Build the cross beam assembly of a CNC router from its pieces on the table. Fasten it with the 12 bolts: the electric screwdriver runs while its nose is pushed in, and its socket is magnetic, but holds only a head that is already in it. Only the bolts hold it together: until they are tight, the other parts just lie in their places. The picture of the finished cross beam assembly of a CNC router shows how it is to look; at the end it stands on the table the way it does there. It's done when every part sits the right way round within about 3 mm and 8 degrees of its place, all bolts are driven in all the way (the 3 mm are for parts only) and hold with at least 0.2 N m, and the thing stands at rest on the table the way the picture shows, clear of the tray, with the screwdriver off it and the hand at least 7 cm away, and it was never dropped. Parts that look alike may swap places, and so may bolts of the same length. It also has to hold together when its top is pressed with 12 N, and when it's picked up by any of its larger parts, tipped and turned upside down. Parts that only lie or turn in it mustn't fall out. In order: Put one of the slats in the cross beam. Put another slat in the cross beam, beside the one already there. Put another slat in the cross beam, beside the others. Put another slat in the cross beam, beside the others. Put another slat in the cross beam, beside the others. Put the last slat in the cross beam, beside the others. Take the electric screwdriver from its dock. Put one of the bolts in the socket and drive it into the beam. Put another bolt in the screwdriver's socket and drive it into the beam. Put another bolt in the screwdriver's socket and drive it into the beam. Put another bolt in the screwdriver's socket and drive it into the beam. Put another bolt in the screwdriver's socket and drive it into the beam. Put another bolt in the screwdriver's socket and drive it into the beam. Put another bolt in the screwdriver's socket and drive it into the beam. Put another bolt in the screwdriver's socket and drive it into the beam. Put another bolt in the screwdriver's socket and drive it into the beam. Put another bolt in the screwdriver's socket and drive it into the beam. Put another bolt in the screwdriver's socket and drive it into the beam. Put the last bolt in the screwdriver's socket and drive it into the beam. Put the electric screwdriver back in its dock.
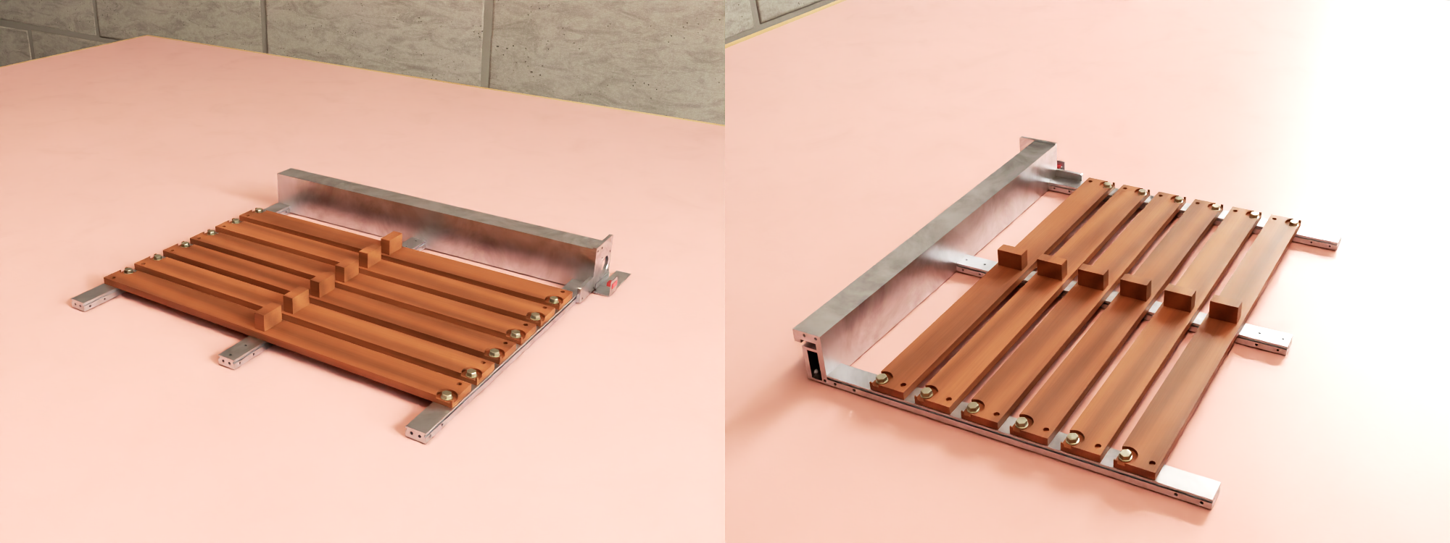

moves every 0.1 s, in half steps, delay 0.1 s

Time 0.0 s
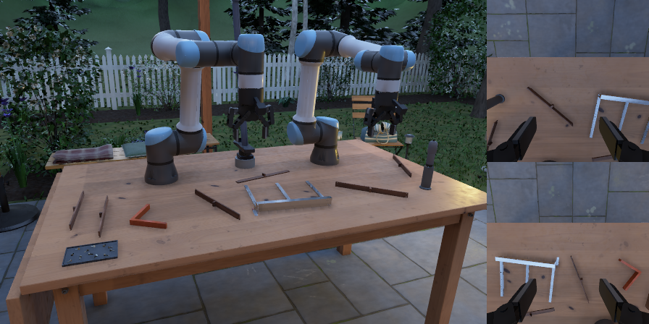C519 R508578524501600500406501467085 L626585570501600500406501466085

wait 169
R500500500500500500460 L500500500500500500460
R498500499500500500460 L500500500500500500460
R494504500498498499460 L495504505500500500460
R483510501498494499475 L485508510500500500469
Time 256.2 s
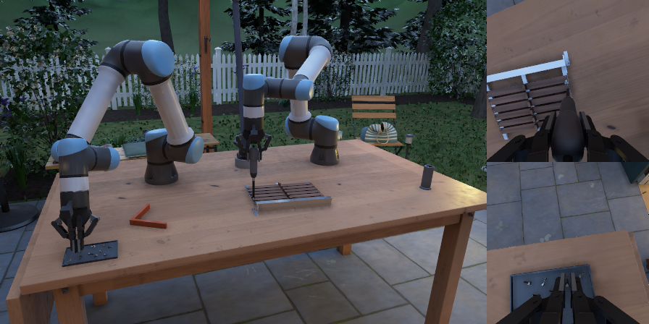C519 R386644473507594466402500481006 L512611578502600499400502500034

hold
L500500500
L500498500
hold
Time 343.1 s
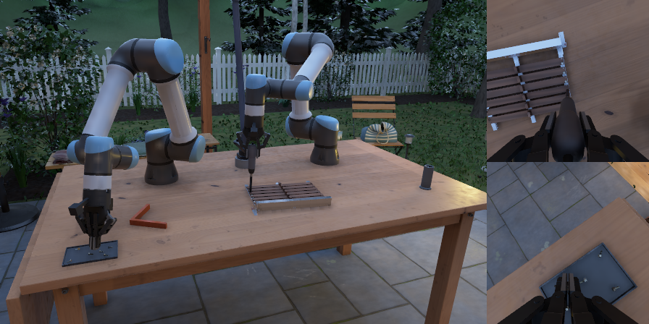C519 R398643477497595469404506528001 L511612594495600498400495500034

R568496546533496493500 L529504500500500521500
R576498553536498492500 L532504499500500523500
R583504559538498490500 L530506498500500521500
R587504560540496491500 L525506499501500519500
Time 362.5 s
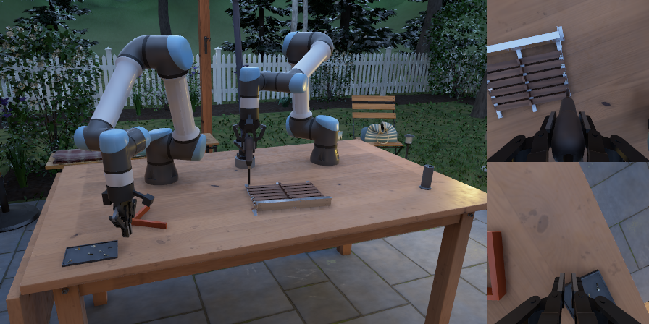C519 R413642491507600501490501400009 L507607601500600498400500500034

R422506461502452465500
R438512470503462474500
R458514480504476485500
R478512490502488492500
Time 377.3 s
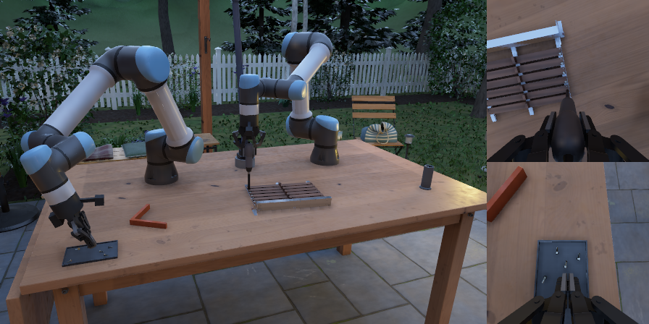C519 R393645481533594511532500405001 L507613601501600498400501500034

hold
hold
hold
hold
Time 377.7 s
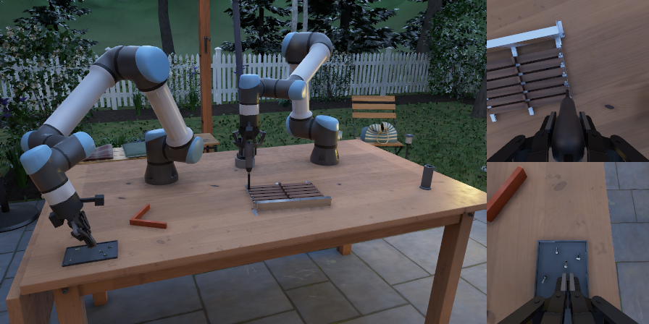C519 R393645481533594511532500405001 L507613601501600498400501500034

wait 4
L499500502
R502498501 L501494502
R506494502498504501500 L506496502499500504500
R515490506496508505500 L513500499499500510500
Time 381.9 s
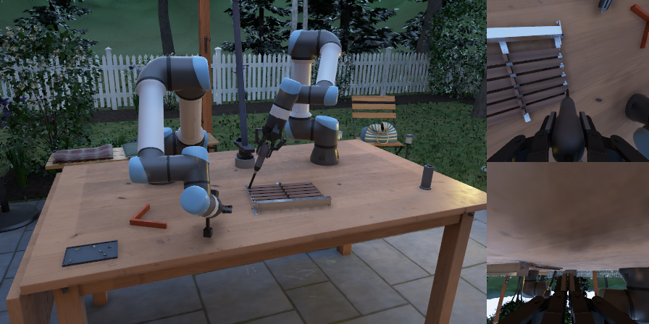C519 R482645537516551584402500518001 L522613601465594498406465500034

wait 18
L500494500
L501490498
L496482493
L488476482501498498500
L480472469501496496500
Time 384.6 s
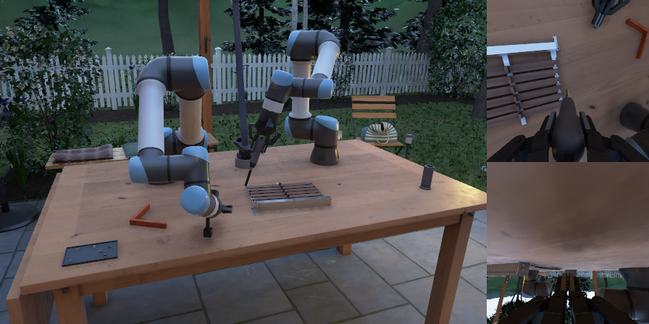C519 R482645537516551584402500518001 L515605591471596497404471495034

L446478414502488486500
L444478411501488488500
L444482411500488485500
L444484413500488485500
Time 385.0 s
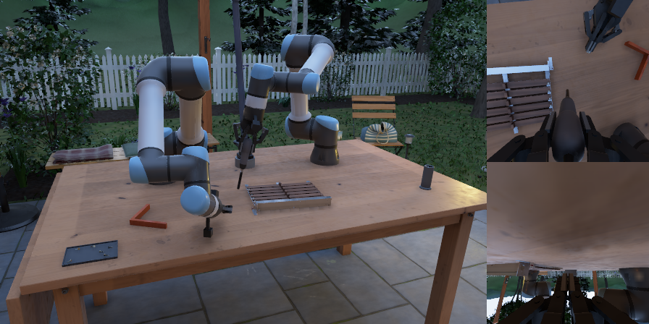C519 R482645537516551584402500518001 L503600572482598496403482486034

L445484409502488486500
L445484409501490488500
L447490416501490488500
L453496430501492490500
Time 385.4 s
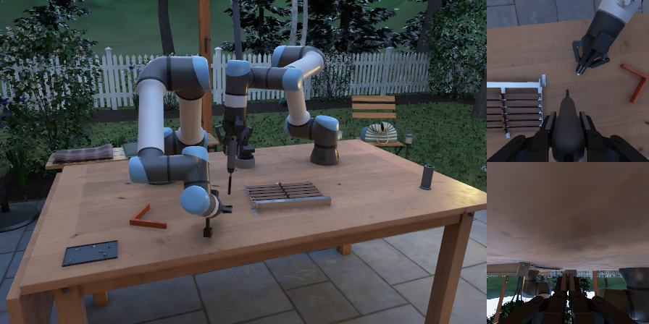C519 R482645537516551584402500518001 L491597553494600497403494478034

L465506448500494492500
L477512464499496496500
L489514480
L496510493
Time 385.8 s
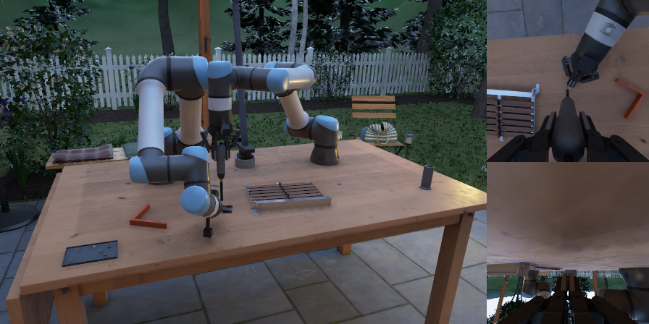C519 R482645537516551584402500518001 L483598541501600498404500473034

L499504498
L500502500500500500500
hold
R500498500
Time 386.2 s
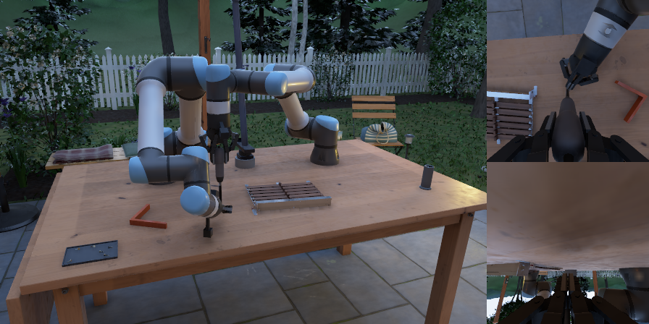C519 R482645537516551584402500518001 L482600540501600498404500473034

hold
hold
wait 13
L500500500
L500502500
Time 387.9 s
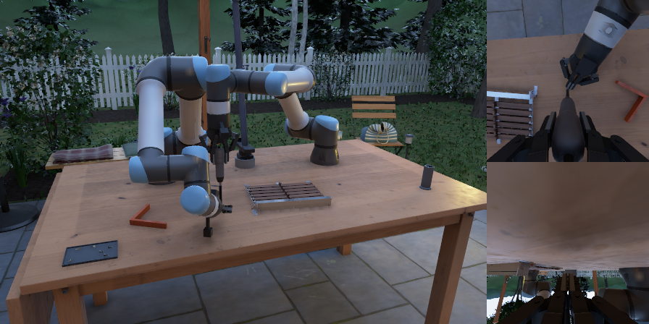C519 R482645537516551584402500518001 L483600540501600498404500473034

L500504500
hold
L500500500
L500500500
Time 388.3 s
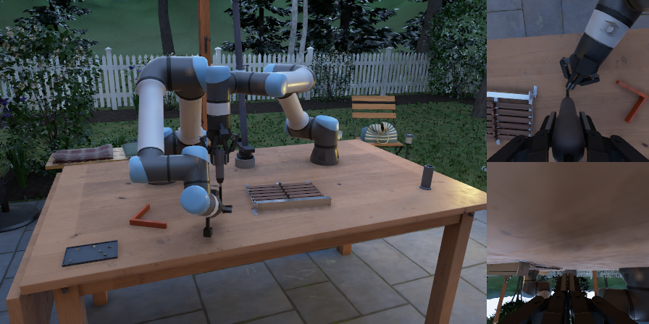C519 R482645537516551584402500518001 L483601540501600498404500473034

hold
L501500498
L501500498
L500502500
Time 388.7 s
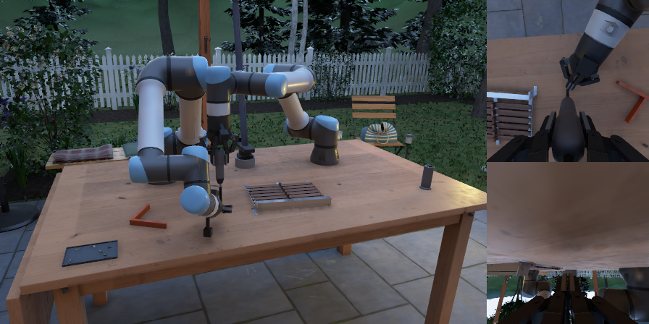C519 R482645537516551584402500518001 L483601540501600498404500473034

L500502500
R500500500
R500498500 L500498500
hold
hold
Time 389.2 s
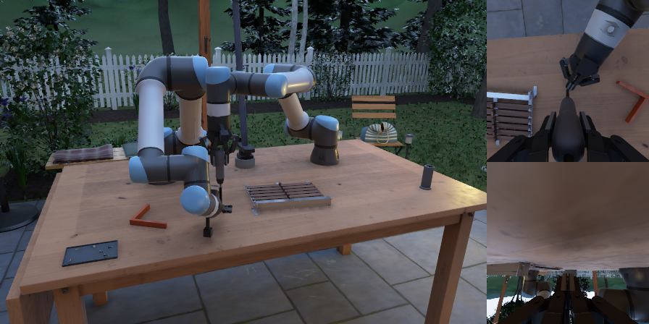C519 R482645537516551584402500518001 L483602540501600498404500473034

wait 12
L498500499
L496500501
L493500502
L496500501
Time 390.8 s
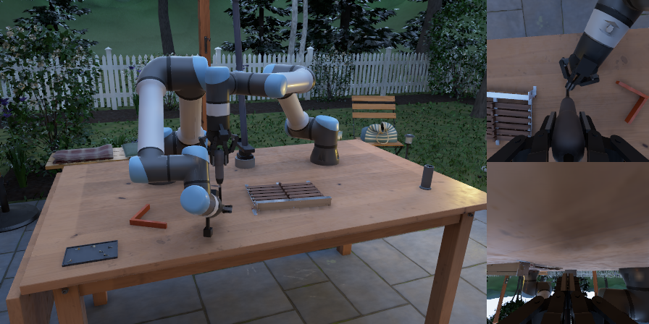C519 R482645537516551584402500518001 L482602540501600498404500473034

L501500498
L504498499
R500500500 L506498502
L503496503
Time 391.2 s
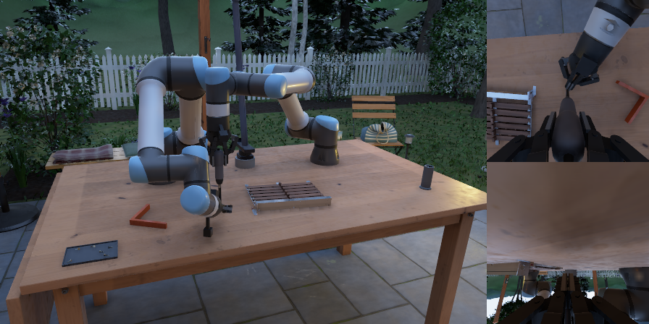C519 R482644537516551584402500518001 L482602540501600498404500473034

L501496504
L498498501
hold
L499498498
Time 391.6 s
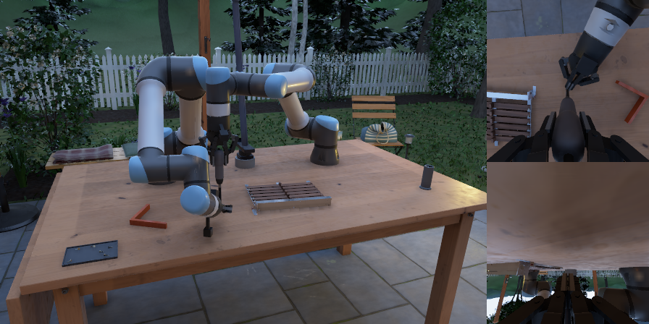C519 R482644537516551584402500518001 L482602540501600497404500473034

L501496498500494500500
L501498498500476500500
L500498500500472500500
L500498500500502500500
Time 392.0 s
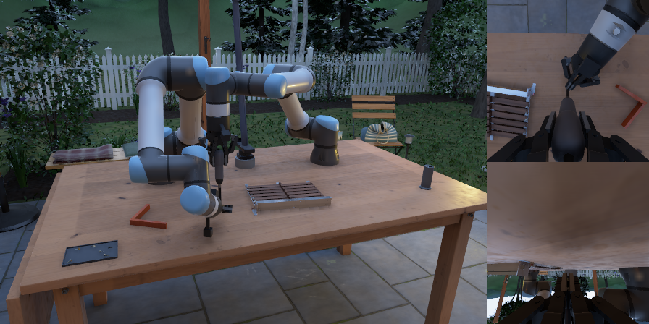C519 R482644537516551584402500518001 L482602540501600498407500463034

L499498502500532500500
L499498502500544500500
L500496500501536498500
L500498500501506498500
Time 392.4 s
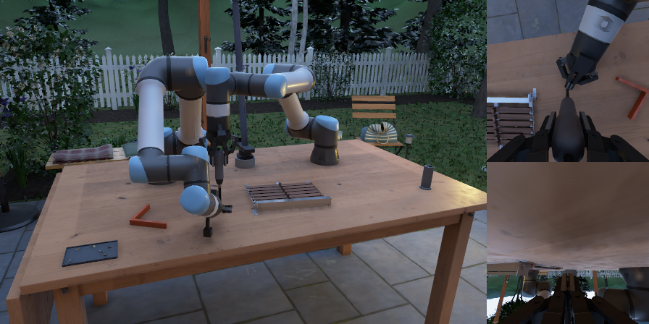C519 R482644537516551584402500518002 L482602540501600498401500483034

L500498500500482500500
L500498500500474500500
L500498500500478500500
L500498500500492500500
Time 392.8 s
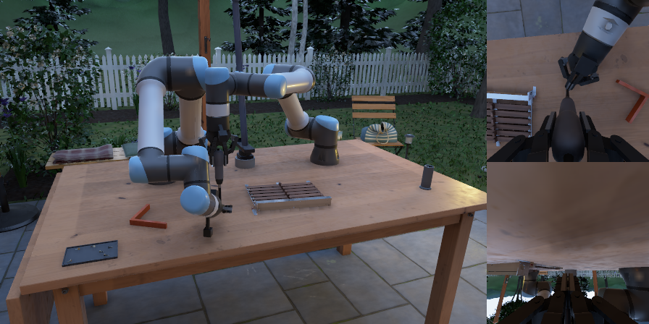C519 R482644537516551584402500518001 L482602540501600498404500473034

L499498502500504500500
hold
hold
hold
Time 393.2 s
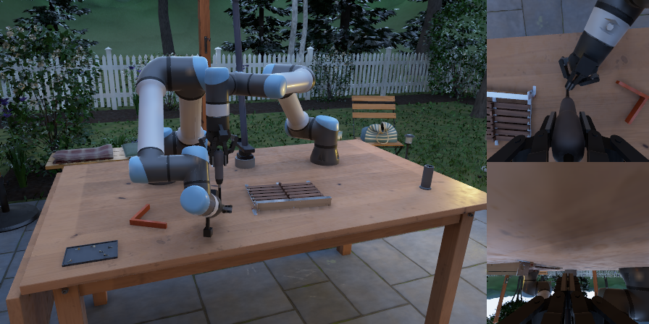C519 R482644537516551584402500518001 L482602540501600497404500473034

hold
hold
hold
hold
hold
hold
hold
hold
hold
L500498500502500501500
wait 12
R500500500500500500514
R500502500500500500505
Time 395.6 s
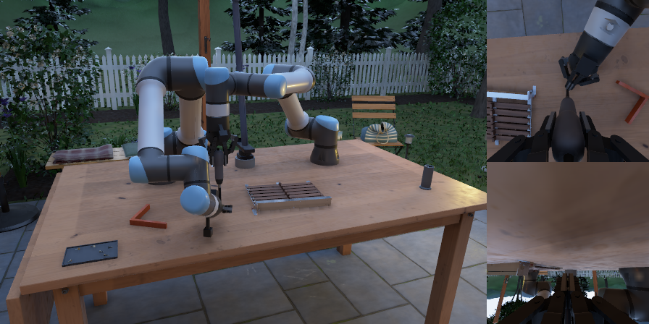C519 R482644537516551584402500518001 L482602540501600498404500473034

hold
R500500500
hold
hold
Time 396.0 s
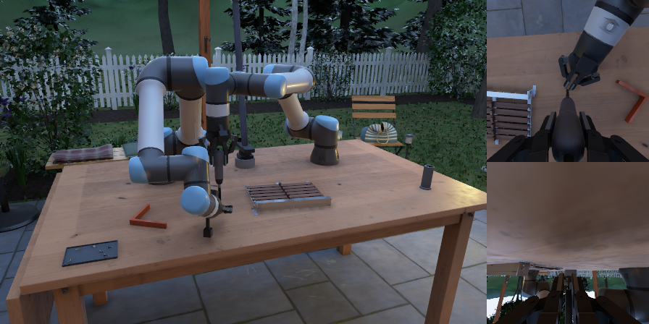C519 R482645537516551584402500518011 L482602540501600498404500473034

hold
hold
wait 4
L502494501
L502488501
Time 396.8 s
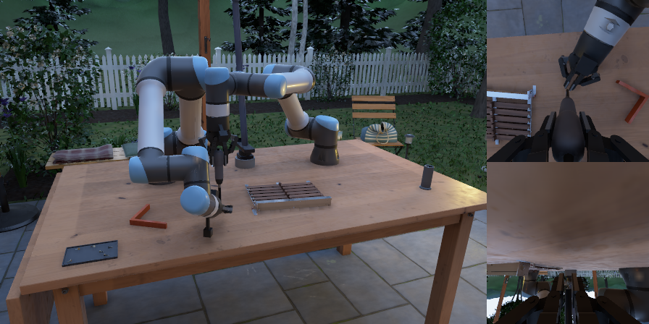C519 R482645537516551584402500518011 L482602540501600498404500473034

R499500496 L504480507
R497500489 L505476518500502500500
R490500478496492501500 L511478534498504499500
R480500467489484501500 L519486557500506500500
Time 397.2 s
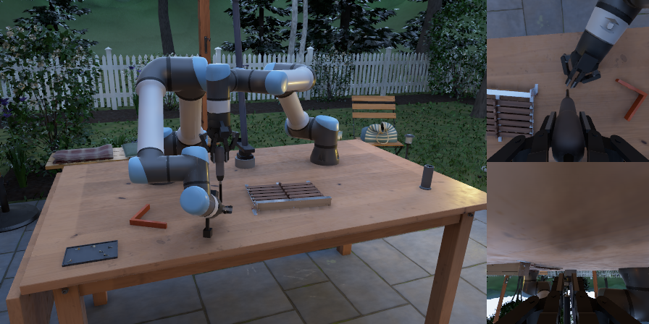C519 R481645536516551584402500518011 L483599542501600498404500473034

R465498457481470501500 L526492576500510500500
R448500450473454501500 L533498588500512500500
R434500446463438498500 L537504596500512500500
R426498447457426492500 L537504602501510498500
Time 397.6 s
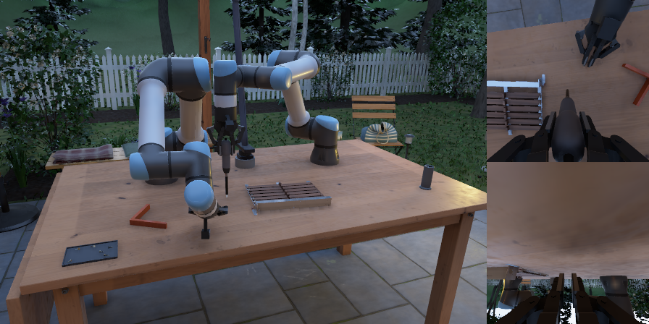C519 R474645527498562578400501497011 L488597557501600497402500480034

R421494448454420485500 L537504604501510498500
R417492449454418479500 L535504602500512500500
R414490452458418473503 L533508601502512501500
R410490458462418466503 L531508603502512499500
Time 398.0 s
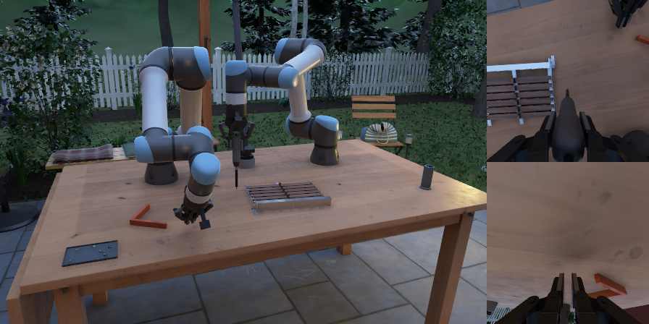C519 R457644516472585545418503443011 L496599580500600497401500488034

R406492458467418462494 L529510596502512499500
R402494457473416457500 L529514587501510498500
R403496455480418455500 L524518569501508498500
R399498452489418453500 L517520551
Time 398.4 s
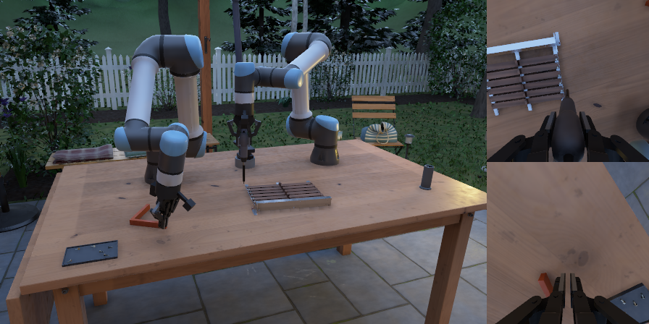C519 R437643506484598509466503406008 L503602601500600497400500497034

R399500452497420453500 L510520530502502499500
R401502453503424453500 L504516514
R414506459508434459500 L501510504500502500500
R431510466509446467500
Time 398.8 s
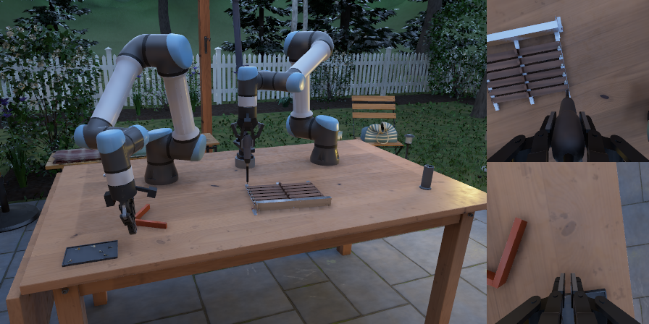C519 R416642496515599505525501403007 L506607608501600498400501499034

R453510476508462479500 L502500501500500500500
R471510485505478489500 L502498501
R487506494504490495500 L500498500
R496504499
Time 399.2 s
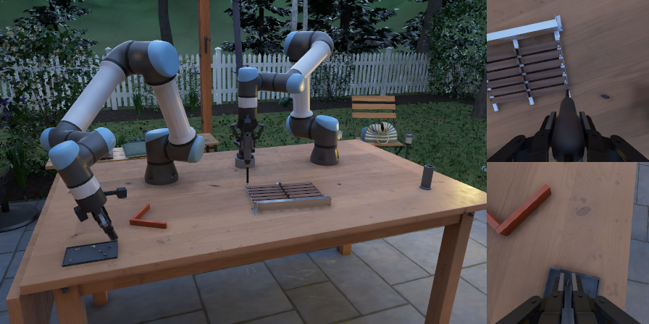C519 R405644490529594517552499415007 L506607608500600497400500500034

hold
R500500500
hold
hold
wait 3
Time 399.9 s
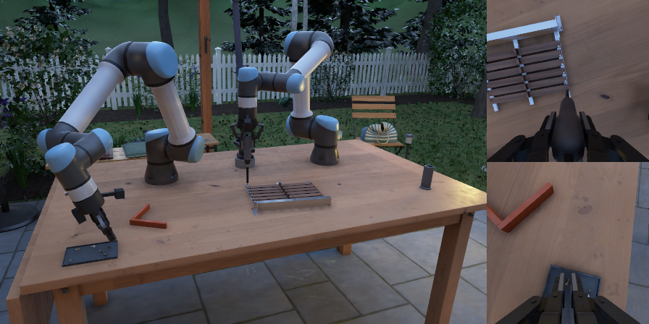C519 R404645490530594518554499416007 L506607608500600497400500500034

hold
hold
hold
hold
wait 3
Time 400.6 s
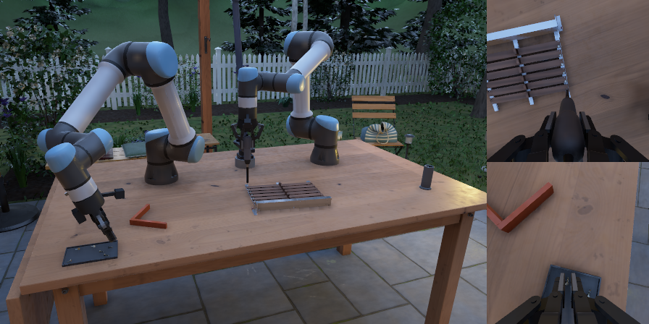C519 R404645490530594518554499416007 L506607608500600497400500500034

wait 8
L500500500
L500502500
L499506502
L501508502
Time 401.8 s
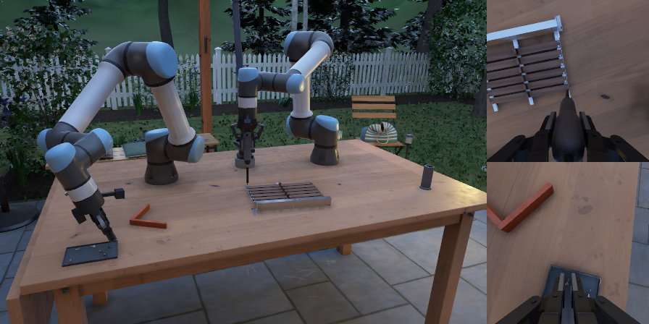C519 R404645490530594518554499416007 L506608608500600497400500500034

L503506503
L502502501
L500500500
L500502500
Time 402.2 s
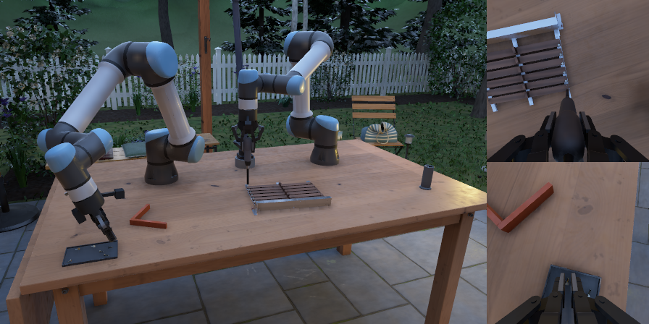C519 R404645490530594518554499416007 L506609609500600497400500500034

hold
L500502500
L501502498
hold
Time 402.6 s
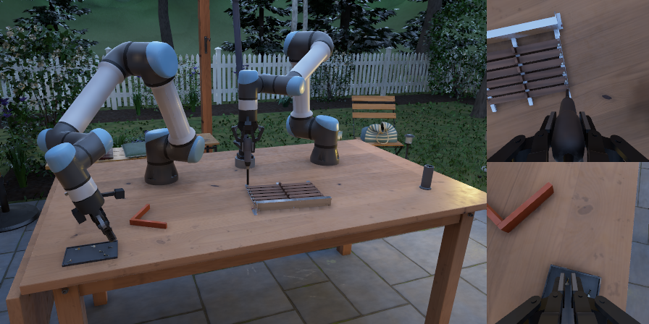C519 R404645490530594518554499416007 L506610609500600497400500500034

L502500501
L502502501
hold
L500502500
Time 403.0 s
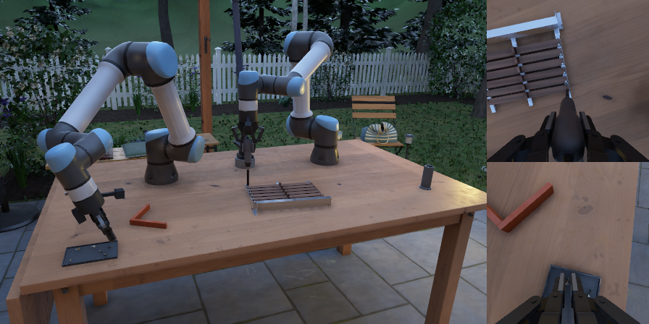C519 R404645490530594518554499416007 L506611609500600497400500500034

hold
L500502500
L500498500
hold
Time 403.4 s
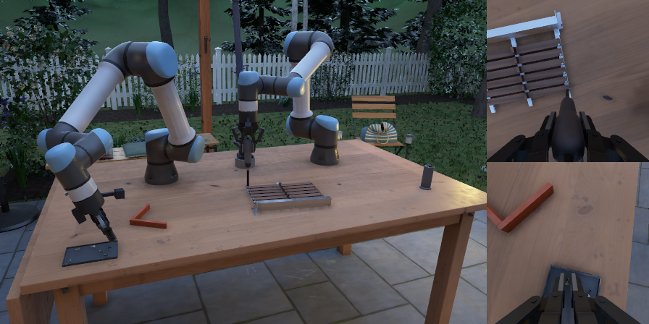C519 R404645490530594518554499416007 L506611609500600498400500500034

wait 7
L499500502
L499502504
L498500501
L496502499
L497502495
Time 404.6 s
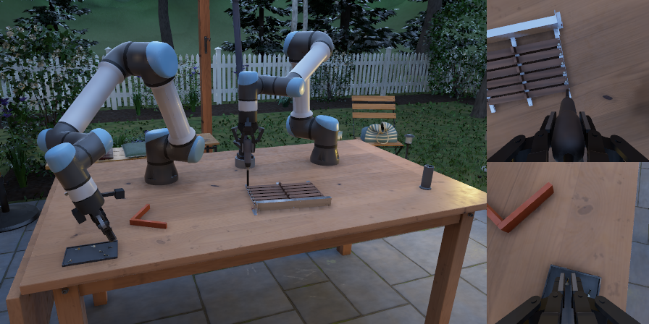C519 R404645490530594518554499416007 L506611609501600497400501500034

L499500496
L501500496
L502500499
L502500501
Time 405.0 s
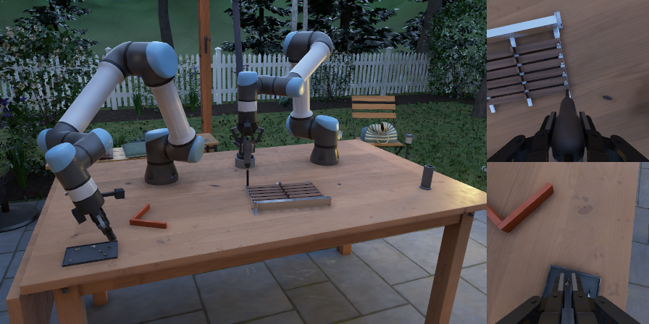C519 R404645490530594518554499416007 L506611608501600498400501500034

L501500502
hold
L499500502
L498500501
